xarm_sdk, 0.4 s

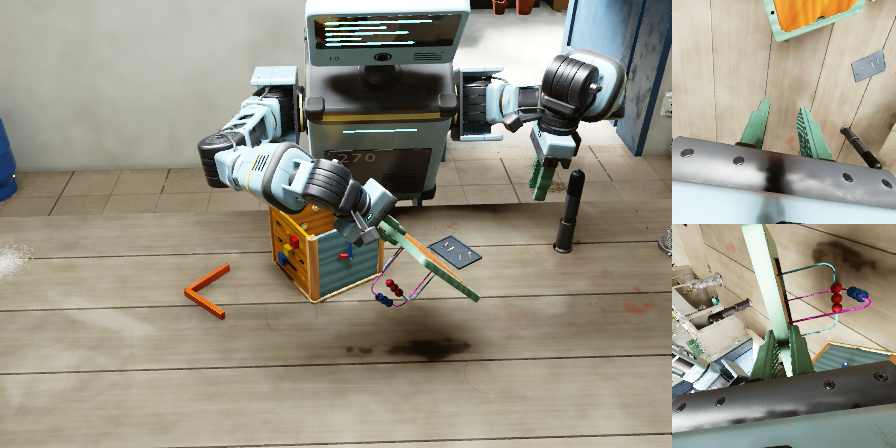R 552 3 289, -31 61 -73, 34 -65 -68, 14. L 550 259 384, 0 -11 -99, -100 6 0, 33. Base. Camera 1606 -111 1049, -82 0 -57, 2 100 -2
right.set_servo_cartesian([552.3, 2.9, 289.3, -137.0, -0.4, 27.6])
right.set_gripper_position(108)
left.set_servo_cartesian([550.4, 258.9, 383.8, -179.7, -6.2, -93.5])
left.set_gripper_position(253)
base.move(0.0, 0.0, 0.0)

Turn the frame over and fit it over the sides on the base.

right.set_servo_cartesian([524.3, -12.4, 311.5, -115.7, -0.2, 28.7])
right.set_gripper_position(0)
left.set_servo_cartesian([550.2, 259.0, 383.7, -179.7, -6.2, -93.5])
base.move(-0.1, -0.1, 0.0)
